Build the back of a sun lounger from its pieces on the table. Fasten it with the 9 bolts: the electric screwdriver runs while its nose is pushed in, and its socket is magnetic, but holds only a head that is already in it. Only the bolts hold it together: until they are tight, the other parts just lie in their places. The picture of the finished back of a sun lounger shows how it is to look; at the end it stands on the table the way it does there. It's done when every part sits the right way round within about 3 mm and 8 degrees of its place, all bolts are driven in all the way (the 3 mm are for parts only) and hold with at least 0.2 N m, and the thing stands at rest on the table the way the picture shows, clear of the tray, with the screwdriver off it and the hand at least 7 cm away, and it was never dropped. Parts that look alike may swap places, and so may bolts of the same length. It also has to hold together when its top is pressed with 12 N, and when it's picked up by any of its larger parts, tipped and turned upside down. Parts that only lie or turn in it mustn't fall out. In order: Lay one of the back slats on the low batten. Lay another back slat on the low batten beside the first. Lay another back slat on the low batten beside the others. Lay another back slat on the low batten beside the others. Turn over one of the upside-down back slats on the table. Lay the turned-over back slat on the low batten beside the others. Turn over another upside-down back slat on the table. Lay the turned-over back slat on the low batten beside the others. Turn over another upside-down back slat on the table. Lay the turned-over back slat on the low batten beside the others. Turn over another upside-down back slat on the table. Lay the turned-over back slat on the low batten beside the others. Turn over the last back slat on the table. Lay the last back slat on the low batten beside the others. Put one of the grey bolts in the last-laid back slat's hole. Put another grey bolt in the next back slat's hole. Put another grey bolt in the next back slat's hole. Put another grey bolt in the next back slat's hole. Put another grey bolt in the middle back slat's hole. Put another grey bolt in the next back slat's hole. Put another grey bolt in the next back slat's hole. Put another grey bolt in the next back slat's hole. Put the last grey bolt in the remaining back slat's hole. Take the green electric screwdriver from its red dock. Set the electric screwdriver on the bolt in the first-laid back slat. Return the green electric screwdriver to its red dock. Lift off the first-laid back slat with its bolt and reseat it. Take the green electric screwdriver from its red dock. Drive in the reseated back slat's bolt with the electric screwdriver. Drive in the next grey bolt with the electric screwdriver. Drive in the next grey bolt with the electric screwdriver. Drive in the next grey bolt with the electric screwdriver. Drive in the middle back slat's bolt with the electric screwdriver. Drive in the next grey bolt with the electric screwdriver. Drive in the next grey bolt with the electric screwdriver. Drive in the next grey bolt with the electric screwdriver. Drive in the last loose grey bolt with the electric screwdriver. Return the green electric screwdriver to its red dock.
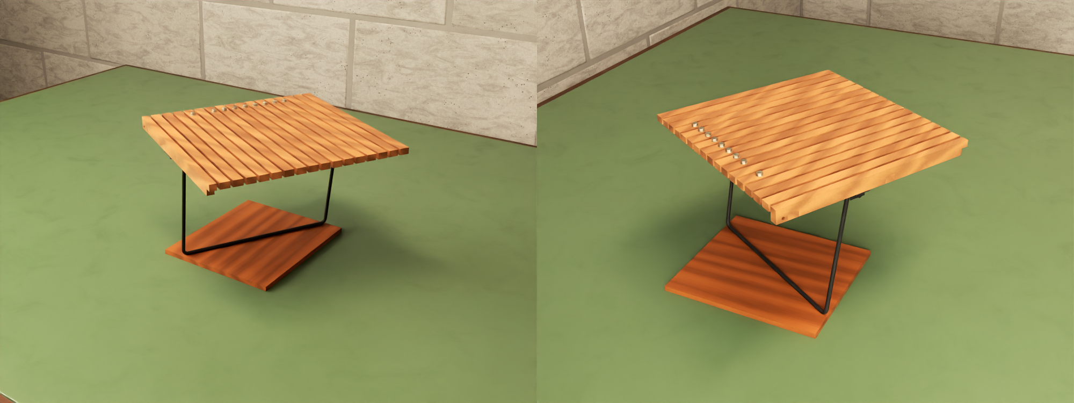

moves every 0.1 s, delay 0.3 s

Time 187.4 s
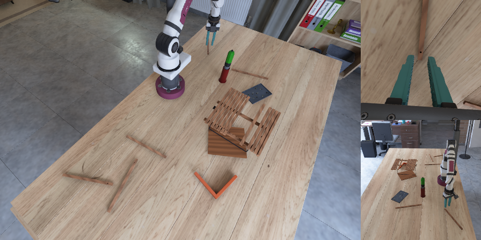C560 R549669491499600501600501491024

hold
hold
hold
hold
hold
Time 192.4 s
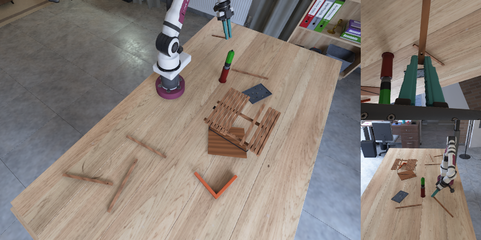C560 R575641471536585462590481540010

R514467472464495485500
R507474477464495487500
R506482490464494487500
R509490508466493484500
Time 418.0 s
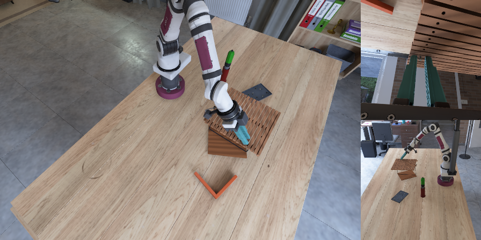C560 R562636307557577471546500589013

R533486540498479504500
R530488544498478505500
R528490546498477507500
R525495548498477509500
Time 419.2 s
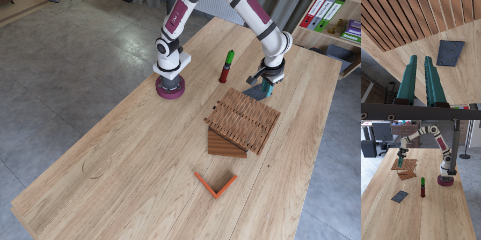C560 R590631359530595507457507590013

R501539529485479521500
R503537528481479520500
R508535529478479519500
R512531530474479516500
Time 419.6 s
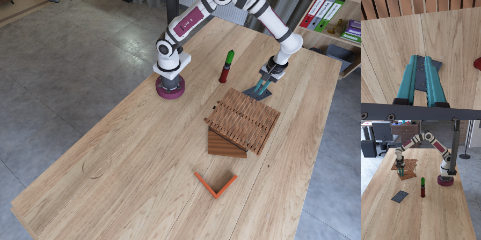C560 R592647373499600502433498574013

R514526531472479511500
R514522529474481506500
R512519525479485502500
R508515518486490500500
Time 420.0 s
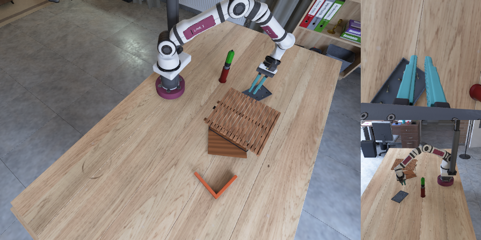C560 R595664387472588461412493548013

R504511508494495500500
R501506501
hold
hold
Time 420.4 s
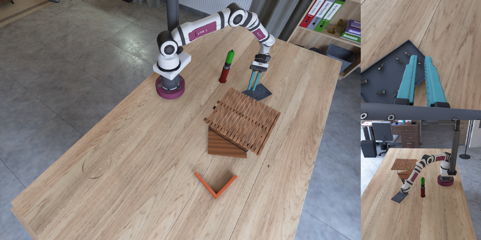C560 R600673398479568430404500528013

R500500500
hold
hold
hold
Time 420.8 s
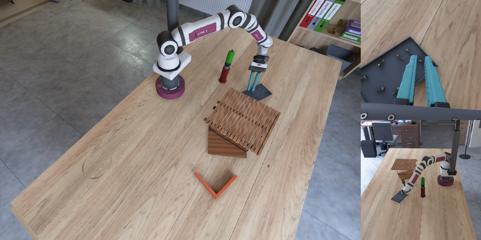C560 R600674399480567429404500527013

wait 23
R500504497
R499509492500499500500
R498511491500498500500
R498509494
R499506497
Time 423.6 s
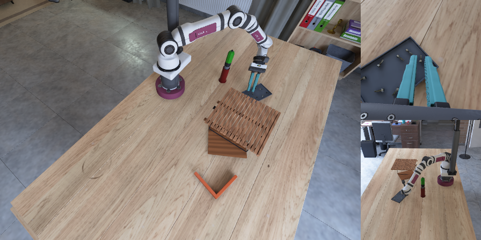C560 R600675398480567429404500527013

R499505499
hold
R500502500
hold
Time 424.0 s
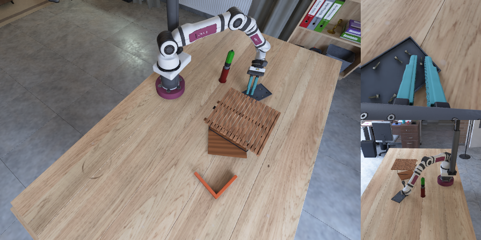C560 R599679395481567429403500525013

R500501500
R499501500500499500487
hold
hold
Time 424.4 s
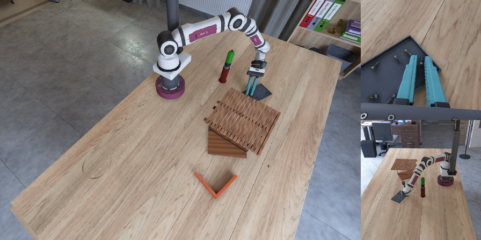C560 R599680395481567428403500525013

R500501500
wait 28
R500495499501501500500
R501483497502502499500
R503474490506505497500
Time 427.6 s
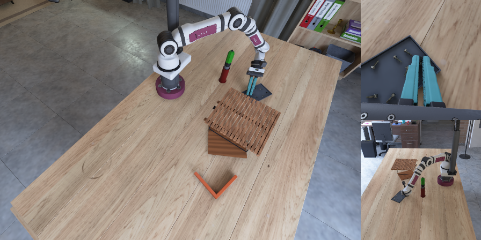C560 R599680395482567428403500524006

R505471480513511494500
R508468472517515491500
R511466468518515489500
R512466468517514487500
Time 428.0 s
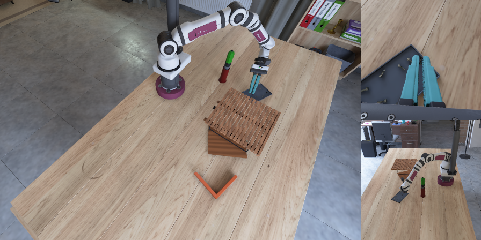C560 R600672392481573435405501530006

R511466469515513485500
R509466469513512485500
R507463468511511485500
R505461466509511484500
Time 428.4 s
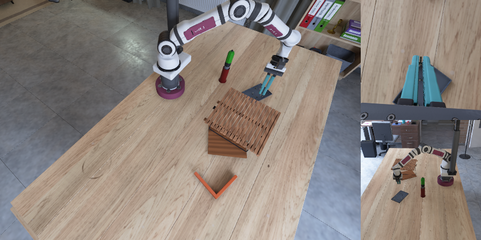C560 R605657378484591462415507552006

R501461465509511484500
R496464463509512484500
R490470462509512485500
R484476461509513486500
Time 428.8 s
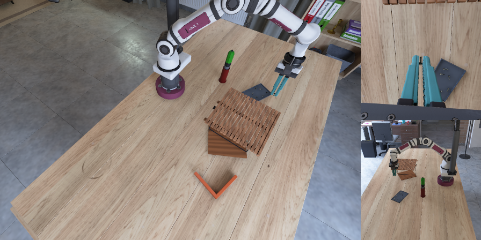C560 R608640364502598479428516567006

R479482461509514487500
R474488461508515487500
R470495463508516488500
R466500465509518490500
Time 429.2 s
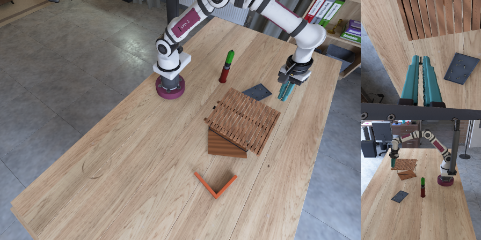C560 R602628347522597491447520582006

R463504467508518491500
R460506469507518491500
R458508470507520492500
R457508471506520493500
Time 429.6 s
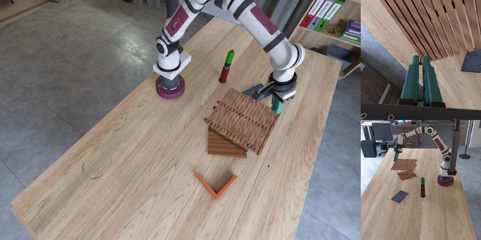C560 R588626331538592496473515595006

R455508473505521493500
R458509478504520493500
R465511483503516495500
R476512489502511498500
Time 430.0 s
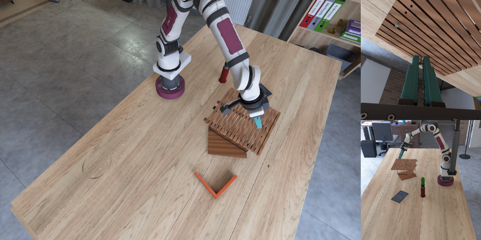C560 R570629317549587492504507600006

R489512495501505500500
R497510499500502500500
hold
hold
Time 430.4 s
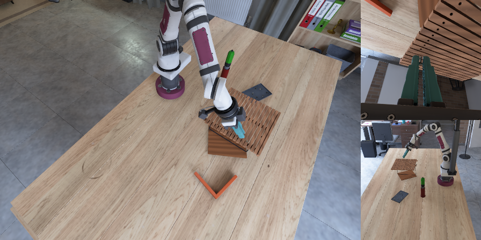C560 R556633311553583484526502597006

R501500501
hold
hold
hold
